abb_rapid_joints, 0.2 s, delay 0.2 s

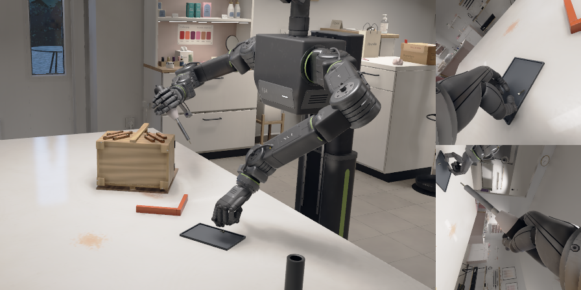R joints 46 59 -65 130 -5 -20 18, 499 -73 268, 87 24 -43, -2 90 44, 0, tips 13 38 102, 17 47 104, 4 28 97, -11 39 103, -24 40 91. L joints 80 64 -124 116 16 -49 97, 450 284 25, 0 0 -100, -100 -9 0, 3, tips 14 -27 90, 15 -51 92, 5 -36 62, -8 -34 55, -18 -32 50. Torso joints 728. Base. Camera 1152 1483 622, -47 -84 -26, -88 48 4
T_ROB_R: MoveAbsJ [45.7,59.3,-65.0,130.2,-4.7,-19.8,17.7], vmax, fine, tool0;
T_ROB_R: g_MoveTo 0.0;
T_ROB_R: Set_thumb [13.2,38.2,102.3];
T_ROB_R: Set_index [16.8,46.7,104.0];
T_ROB_R: Set_middle [4.4,28.0,97.3];
T_ROB_R: Set_ring [-10.5,39.1,102.6];
T_ROB_R: Set_little [-23.7,39.8,91.0];
T_ROB_L: MoveAbsJ [79.7,64.3,-124.4,115.6,15.6,-48.6,97.3], vmax, fine, tool0;
T_ROB_L: g_MoveTo 3.4;
T_ROB_L: Set_thumb [14.5,-27.5,90.1];
T_ROB_L: Set_index [15.1,-50.7,91.7];
T_ROB_L: Set_middle [5.3,-36.2,62.0];
T_ROB_L: Set_ring [-8.1,-33.7,55.3];
T_ROB_L: Set_little [-17.6,-32.4,50.2];
Set_torso [728.0];
Set_base [0.0,0.0,0.0];

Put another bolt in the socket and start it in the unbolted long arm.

T_ROB_R: MoveAbsJ [70.9,70.3,-85.5,120.6,0.3,7.4,9.2], vmax, fine, tool0;
T_ROB_R: Set_thumb [11.2,49.8,97.9];
T_ROB_R: Set_index [16.8,39.2,101.6];
T_ROB_R: Set_middle [4.7,26.5,95.8];
T_ROB_R: Set_little [-22.3,39.2,90.7];
T_ROB_L: g_MoveTo 3.2;
T_ROB_L: Set_thumb [14.2,-27.6,90.1];
T_ROB_L: Set_index [14.7,-50.4,91.6];
T_ROB_L: Set_middle [5.2,-36.3,61.5];
T_ROB_L: Set_little [-17.4,-32.4,50.3];
Set_base [0.0,-0.2,0.0];
